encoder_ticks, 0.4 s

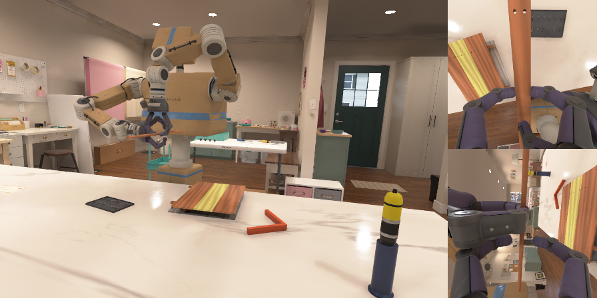R joints 70 21 -110 105 19 6 -117, 311 130 261, 0 100 0, 0 0 -100, 31, tips 0 -24 130, 0 23 130. L joints 127 10 -115 106 -62 29 -85, 356 120 251, 0 0 -100, -2 -100 0, 17, tips 0 18 129, 0 -16 130. Torso joints 503. Base. Camera 1213 776 378, -91 -39 -16, -40 91 4
2841,2285,797,3244,2263,2121,720,31,0,-24,130,0,23,130,3494,2159,737,3259,1339,2376,1080,17,0,18,129,0,-16,130,503,0,0,2048

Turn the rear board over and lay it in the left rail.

2849,2376,783,3300,2263,2160,704,31,0,-24,131,0,24,130,3494,2160,737,3259,1339,2376,1080,2,0,7,123,0,3,120,503,0,0,2048
